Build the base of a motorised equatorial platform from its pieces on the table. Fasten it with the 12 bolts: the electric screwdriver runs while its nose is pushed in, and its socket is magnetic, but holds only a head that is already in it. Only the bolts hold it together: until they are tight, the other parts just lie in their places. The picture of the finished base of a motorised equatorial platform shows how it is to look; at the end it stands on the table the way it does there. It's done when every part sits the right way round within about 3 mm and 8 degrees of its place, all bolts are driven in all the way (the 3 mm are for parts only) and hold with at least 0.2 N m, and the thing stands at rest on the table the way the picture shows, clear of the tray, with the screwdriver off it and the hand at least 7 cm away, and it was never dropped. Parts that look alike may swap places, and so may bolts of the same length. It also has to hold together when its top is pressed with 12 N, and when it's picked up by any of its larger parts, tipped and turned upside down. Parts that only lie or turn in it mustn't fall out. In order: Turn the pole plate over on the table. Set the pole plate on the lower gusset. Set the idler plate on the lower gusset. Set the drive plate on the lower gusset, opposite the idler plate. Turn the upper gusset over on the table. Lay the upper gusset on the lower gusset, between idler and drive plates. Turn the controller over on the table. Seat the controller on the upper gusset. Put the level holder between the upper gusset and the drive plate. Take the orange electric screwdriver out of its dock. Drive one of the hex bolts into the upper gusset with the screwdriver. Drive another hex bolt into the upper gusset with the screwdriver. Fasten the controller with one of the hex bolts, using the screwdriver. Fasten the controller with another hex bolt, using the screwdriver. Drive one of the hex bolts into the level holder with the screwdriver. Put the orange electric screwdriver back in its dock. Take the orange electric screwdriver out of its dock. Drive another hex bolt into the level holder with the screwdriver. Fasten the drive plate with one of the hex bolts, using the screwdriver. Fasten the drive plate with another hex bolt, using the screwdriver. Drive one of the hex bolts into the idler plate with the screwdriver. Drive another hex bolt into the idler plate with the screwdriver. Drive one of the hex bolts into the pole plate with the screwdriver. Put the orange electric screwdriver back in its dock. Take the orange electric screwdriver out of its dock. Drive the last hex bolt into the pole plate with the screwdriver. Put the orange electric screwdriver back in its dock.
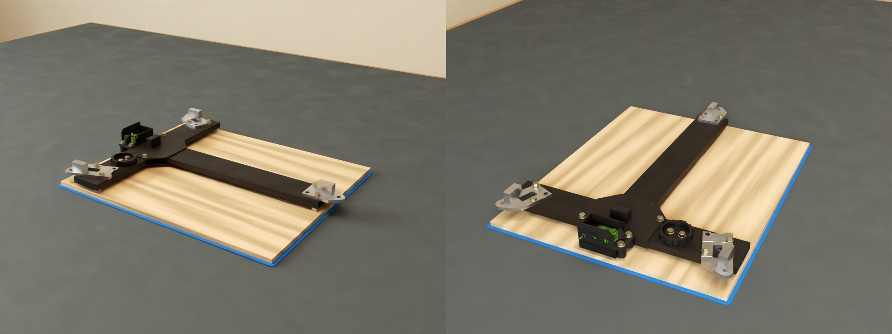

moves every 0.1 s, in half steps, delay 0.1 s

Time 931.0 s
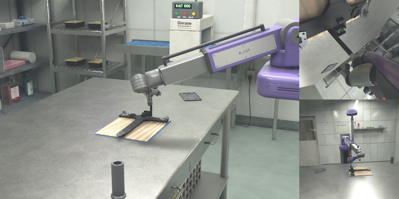C516 R515624723580511559442537572000t536565601i519532574m505529574r492525570l479527570e515597675

R503500496m500500499
R505500497
R507500501
R506500504i501499497
R503500505
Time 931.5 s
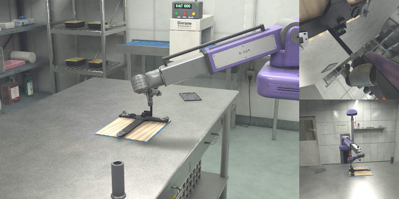C516 R516624723580511559442536573000t535565601i519532574m505529574r492525570l479527570e515597675

R502502504t499503499
hold
R503502501l503500481
R503504501
hold
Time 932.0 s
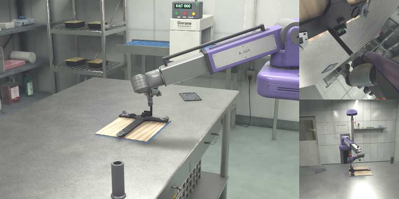C516 R516625723580512559442537572000t536565602i519532574m505529574r492525570l479527570e515597675

R503504501
hold
hold
hold
R503504501
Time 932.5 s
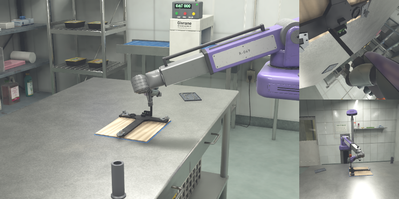C516 R516625723580512559442537572000t536565602i519532574m505529574r492525570l479527570e516597675

Rr500503484
R501502502m500501499
hold
hold
hold
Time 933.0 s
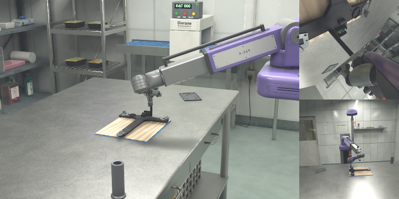C516 R516625723580512559442537572000t536565602i519532574m505529574r492525570l479527570e516598675

hold
R501504502m500500499
hold
hold
Ri501498496
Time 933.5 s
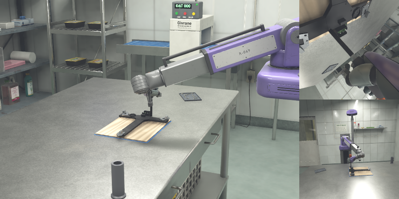C516 R516626723580512559442537572000t536565602i519532574m505529574r492525570l479527570e515598675

Rm500499499
Rl503501481
R500502500
hold
hold
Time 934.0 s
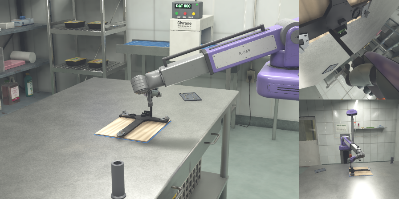C516 R516626723580512559442537572000t536565602i519531574m505529574r492525570l479527570e515598675

hold
hold
hold
Ri501499497
R502504499
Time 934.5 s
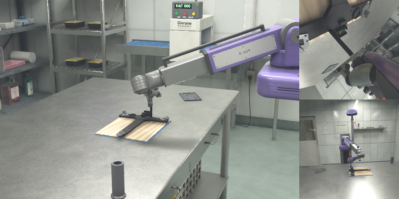C516 R516626723580512559442537572000t536565602i519531573m505529574r492525570l479527570e515598675

hold
R501504502m501500500
Rl504501481
Rr501503484
R500504500m500501499
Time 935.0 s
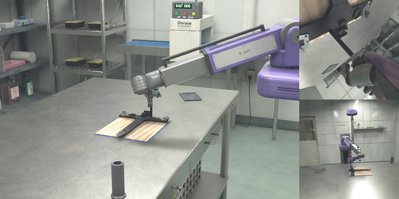C516 R516626723580512559442537572000t536565602i519531574m506529574r492525570l479527570e515598675

Rl502502480
hold
Rt498503498i501499496
hold
Rm499500499r500503484l503501480
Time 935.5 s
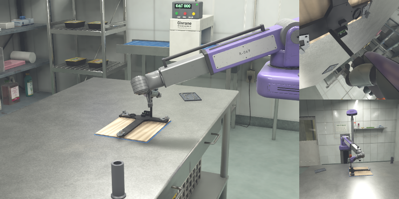C516 R516626723580512559442537572000t536565602i519531573m506529574r492525570l479527570e515599675

hold
hold
Rt498502499
hold
Rm500499499r500503483
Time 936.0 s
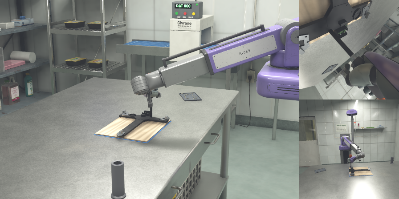C516 R516626723580512559441537572000t536565601i519531574m505529574r492526570l479527570e515599675

hold
Rl503501479
Rm501500499
Rl504501479
Ri500499496
hold
hold
Rl504500480
hold
hold
hold
hold
hold
Ri501499497m499500500
hold
hold
hold
hold
hold
Rm501500499
Rl503500480
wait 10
Rl504501480
hold
Rm499500499
Rt499501500
Ri502499497r501503482
hold
hold
hold
Rt498502499m501500499
Ri500500496
hold
R501500502t498503498
R501492502
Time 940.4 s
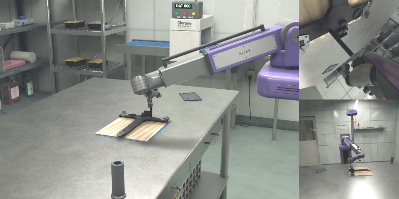C516 R516626723580512559442537572000t536565602i519532573m506529574r492526570l479527570e515599675

R504486505i501499497r500503482
R510484513500504500500l503500480
R519484522497510504500
R533488537495518509500
R542494546494524516500
